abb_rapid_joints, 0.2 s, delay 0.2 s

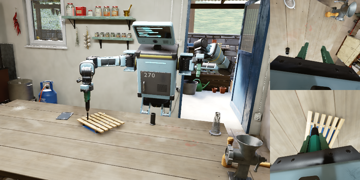R joints 105 64 -92 88 -91 85 117, 503 -446 200, 0 0 -100, -100 7 0, 29. L joints 107 63 -53 117 -94 107 140, 457 331 441, 42 0 -91, 91 0 42, 44. Torso joints 468. Base. Camera 1877 245 691, -94 -22 -26, -24 97 3
T_ROB_R: MoveAbsJ [104.8,64.3,-91.7,87.5,-91.3,85.1,117.0], vmax, fine, tool0;
T_ROB_R: g_MoveTo 29.4;
T_ROB_L: MoveAbsJ [107.4,63.0,-53.5,117.4,-94.3,106.7,140.0], vmax, fine, tool0;
T_ROB_L: g_MoveTo 43.8;
Set_torso [467.9];
Set_base [0.0,0.0,0.0];

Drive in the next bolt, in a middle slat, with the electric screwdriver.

T_ROB_R: MoveAbsJ [106.4,66.2,-90.5,91.7,-90.8,87.4,119.2], vmax, fine, tool0;
T_ROB_R: g_MoveTo 0.3;
T_ROB_L: MoveAbsJ [107.4,63.0,-53.5,117.5,-94.3,106.6,140.0], vmax, fine, tool0;
Set_base [0.0,-0.1,0.0];
